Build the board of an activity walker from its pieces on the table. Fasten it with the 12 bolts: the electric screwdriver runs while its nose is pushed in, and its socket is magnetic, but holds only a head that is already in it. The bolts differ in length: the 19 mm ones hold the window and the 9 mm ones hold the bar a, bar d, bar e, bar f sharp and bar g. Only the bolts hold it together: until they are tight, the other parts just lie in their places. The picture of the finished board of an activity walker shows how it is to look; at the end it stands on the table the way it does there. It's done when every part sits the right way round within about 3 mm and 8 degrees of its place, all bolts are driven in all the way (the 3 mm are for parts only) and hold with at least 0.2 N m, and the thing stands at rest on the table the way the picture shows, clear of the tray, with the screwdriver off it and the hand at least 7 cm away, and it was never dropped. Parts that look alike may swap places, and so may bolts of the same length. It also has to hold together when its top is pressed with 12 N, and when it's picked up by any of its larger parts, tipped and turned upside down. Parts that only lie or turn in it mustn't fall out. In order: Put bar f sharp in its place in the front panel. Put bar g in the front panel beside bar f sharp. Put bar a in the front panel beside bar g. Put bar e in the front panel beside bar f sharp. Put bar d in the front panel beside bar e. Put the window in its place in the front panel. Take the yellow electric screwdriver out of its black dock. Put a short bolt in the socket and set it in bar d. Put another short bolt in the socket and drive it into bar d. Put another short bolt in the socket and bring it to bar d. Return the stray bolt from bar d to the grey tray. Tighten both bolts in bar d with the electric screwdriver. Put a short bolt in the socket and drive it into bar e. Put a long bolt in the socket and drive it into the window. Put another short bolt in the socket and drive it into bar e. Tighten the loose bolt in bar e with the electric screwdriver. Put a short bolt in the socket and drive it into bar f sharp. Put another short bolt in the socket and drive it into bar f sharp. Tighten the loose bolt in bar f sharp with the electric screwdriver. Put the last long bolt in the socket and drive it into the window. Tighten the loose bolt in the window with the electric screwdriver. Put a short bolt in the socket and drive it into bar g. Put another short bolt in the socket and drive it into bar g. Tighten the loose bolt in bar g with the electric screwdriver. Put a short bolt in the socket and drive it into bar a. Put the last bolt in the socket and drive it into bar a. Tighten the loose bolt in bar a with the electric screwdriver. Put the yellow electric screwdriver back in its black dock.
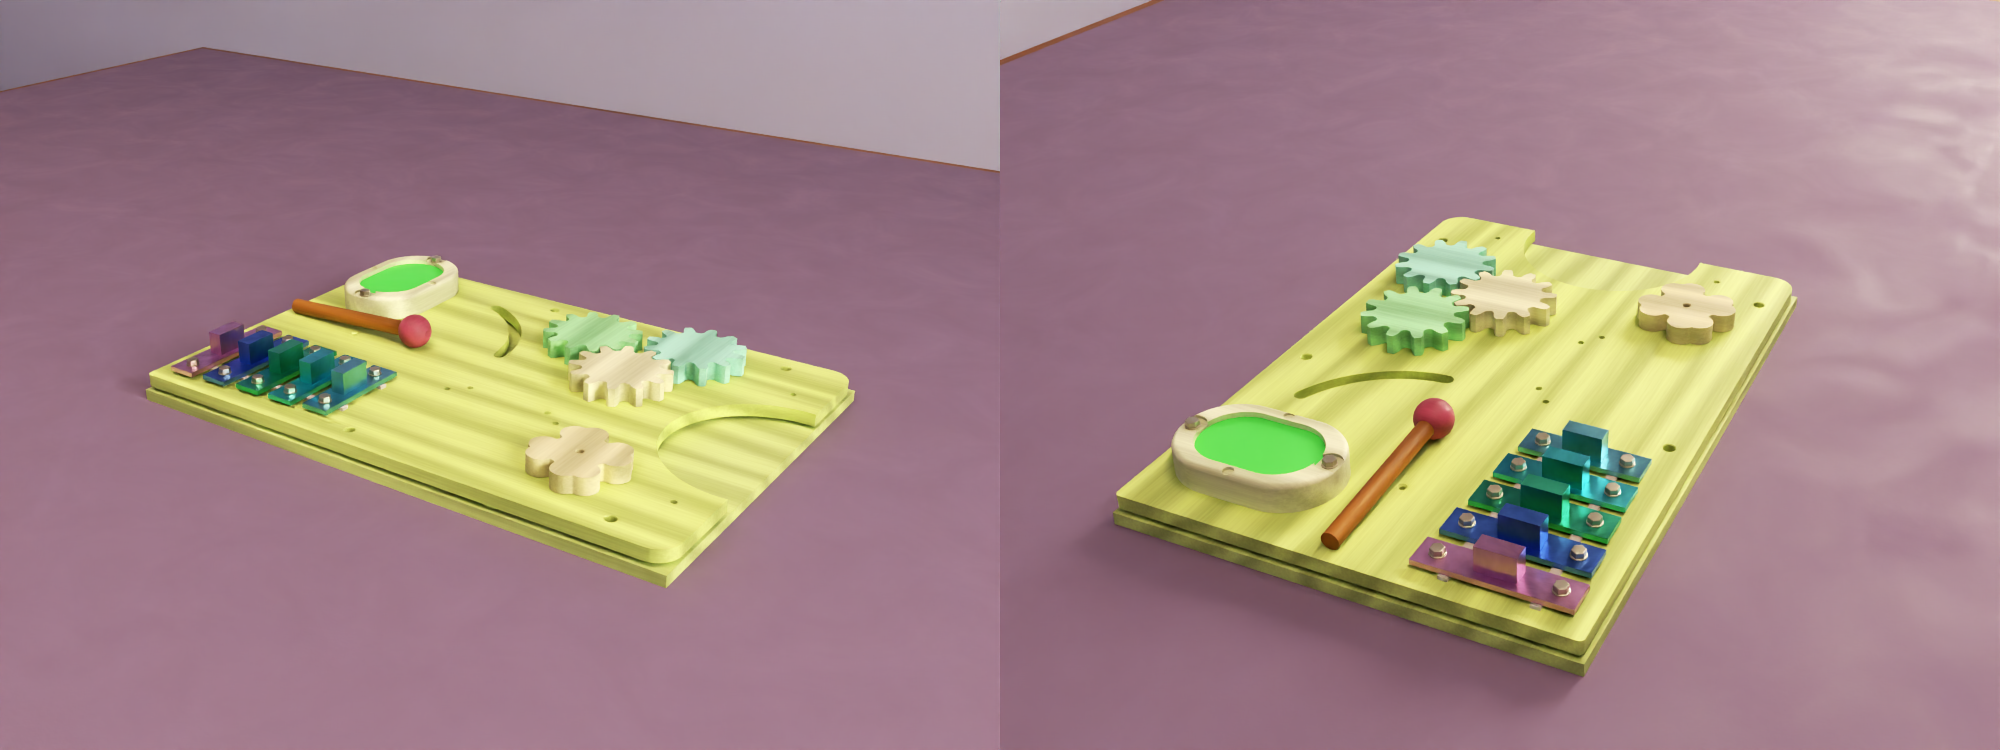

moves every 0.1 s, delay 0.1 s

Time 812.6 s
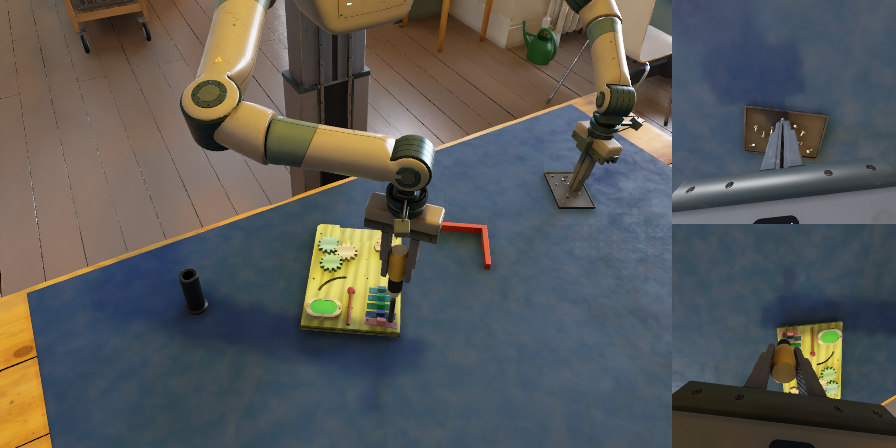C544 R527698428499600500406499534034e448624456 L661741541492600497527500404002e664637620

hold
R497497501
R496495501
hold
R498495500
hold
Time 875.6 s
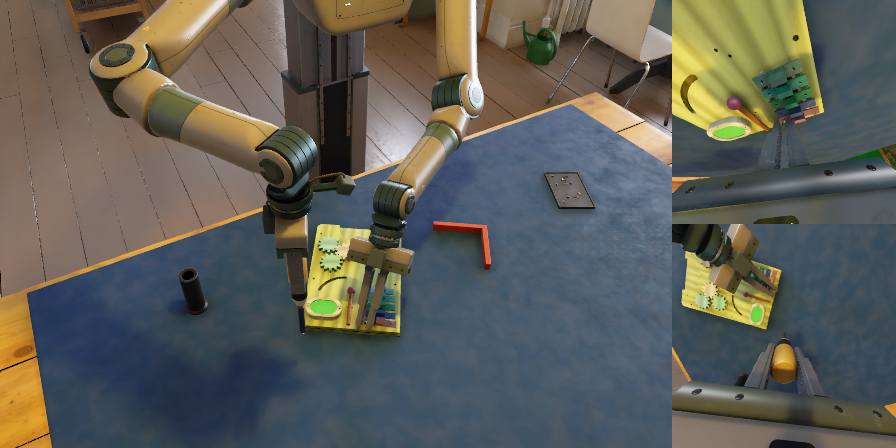C544 R482683411501600500504500400034e414612464 L513736426477578442593500464011e570668538

L501500502
L500498502
hold
hold
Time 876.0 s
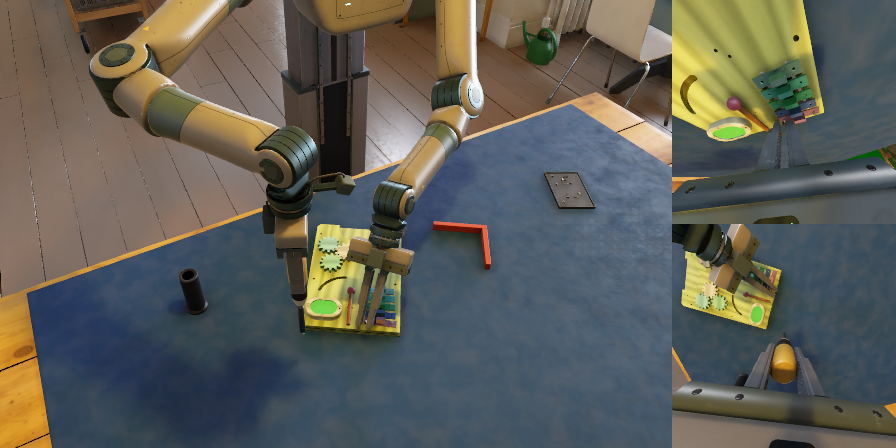C544 R482683411501600500504500400034e414612464 L513736426477578442593500464011e570668538

hold
hold
hold
L501499501
hold
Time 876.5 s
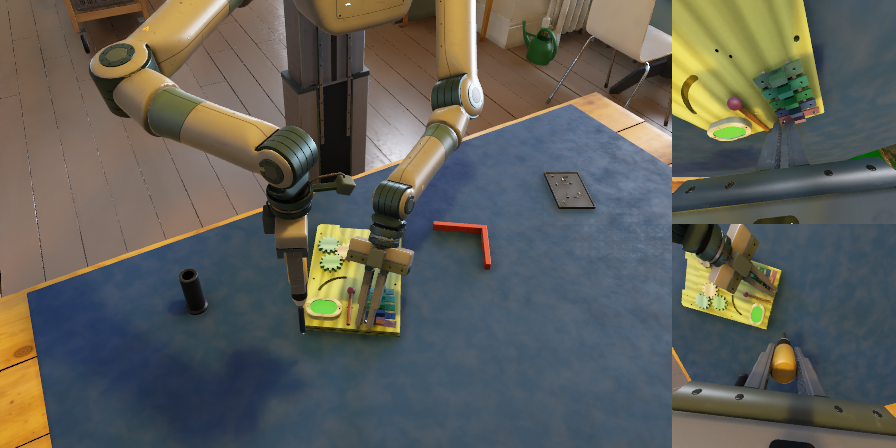C544 R482683411501600500504500400034e414612464 L513736426477578442593500464011e570668538

hold
hold
hold
hold
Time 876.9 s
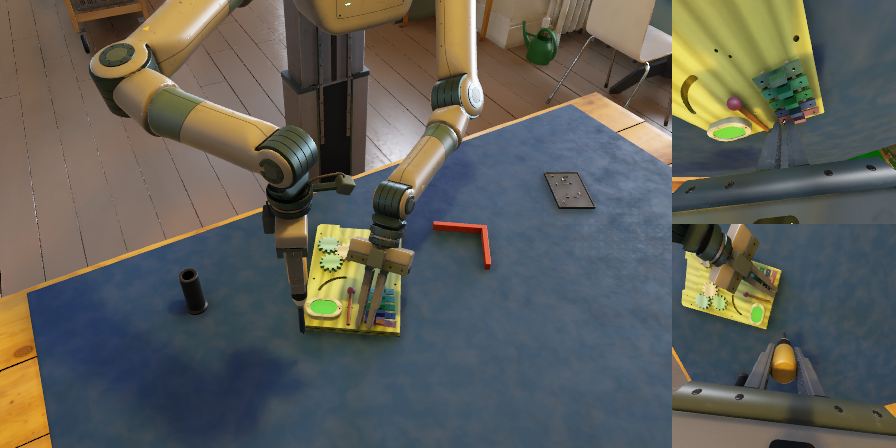C544 R482683411501600500504500400034e414612464 L513736426477578442593500464011e570668538

hold
hold
hold
hold
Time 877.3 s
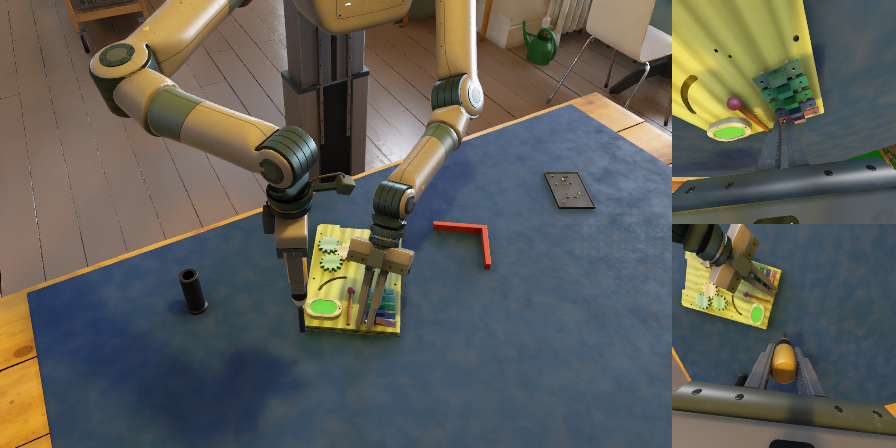C544 R482683411501600500504500400034e414612464 L513736426477578442593500464011e570668538

hold
hold
hold
hold
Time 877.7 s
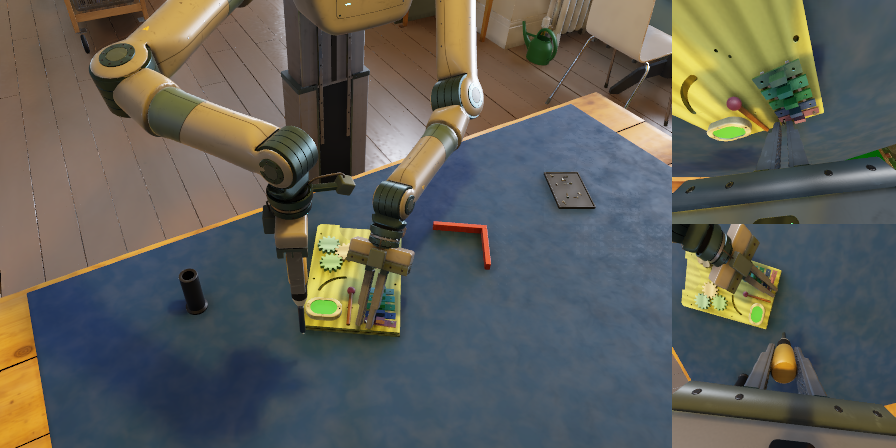C544 R482683411501600500504500400034e414612464 L513736426477578442593500464011e570668538

hold
hold
hold
hold
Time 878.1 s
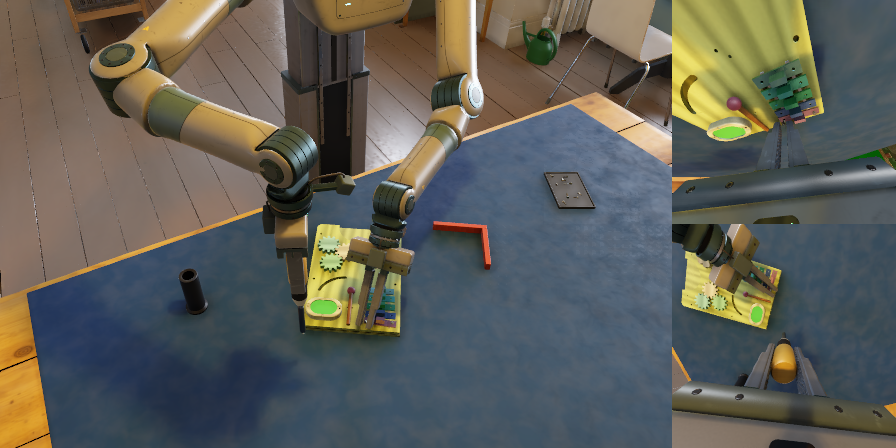C544 R482683411501600500504500400034e414612464 L513736426477578442593500464011e570668538

hold
hold
hold
hold
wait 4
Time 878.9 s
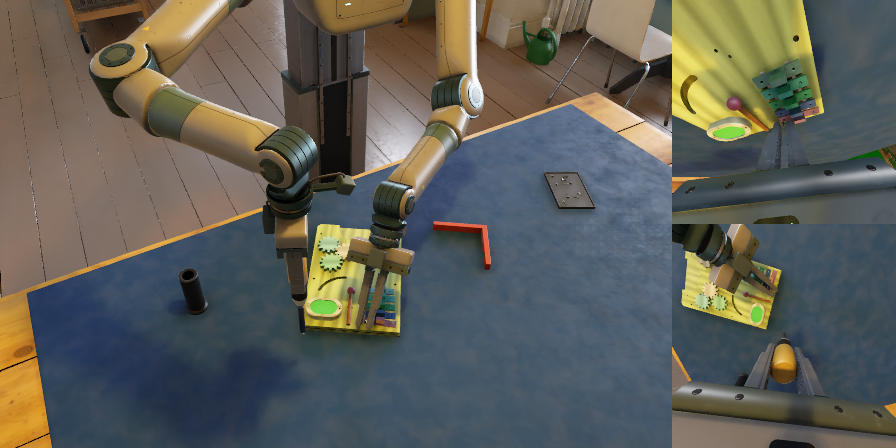C544 R482683411501600500504500400034e414612464 L513736426477578442593500464011e570668538

hold
hold
hold
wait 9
L500498501
